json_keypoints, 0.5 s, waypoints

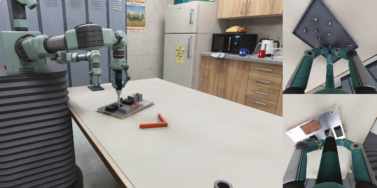R 436 -313 157, 1 7 -100, -88 47 3, 26, tips 0 -22 146, 21 12 146, -14 9 145. L 512 298 18, 0 0 -100, -96 28 0, 8, tips 0 12 146, 11 -6 146, -10 -6 146. Base. Camera -10 -1335 421, 48 83 -27, 87 -50 1
{"right": {"points": [435.1, -321.4, 276.8, 456.2, -323.8, 156.5, 415.6, -302.0, 157.8], "thumb": [0.0, -22.5, 145.5], "index": [20.9, 12.1, 145.6], "middle": [-14.1, 8.6, 145.2]}, "left": {"points": [511.9, 297.8, 137.6, 498.9, 301.7, 17.5, 525.8, 293.9, 17.6], "thumb": [0.0, 11.9, 146.3], "index": [10.5, -6.0, 146.4], "middle": [-10.2, -6.2, 146.4]}, "base": [0.0, 0.0, 0.000]}

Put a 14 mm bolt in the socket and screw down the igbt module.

{"right": {"points": [434.9, -320.4, 251.3, 448.8, -319.4, 131.1, 421.0, -304.5, 132.1], "thumb": [0.0, 6.6, 128.4], "index": [-15.2, -8.9, 118.6], "middle": [18.7, -11.5, 115.6]}, "left": {"points": [512.2, 298.5, 135.2, 498.0, 302.7, 15.3, 526.1, 294.6, 15.2], "thumb": [0.0, 12.6, 146.6], "index": [11.1, -6.0, 146.6], "middle": [-10.4, -6.4, 147.1]}, "base": [-0.1, 0.2, 0.000]}
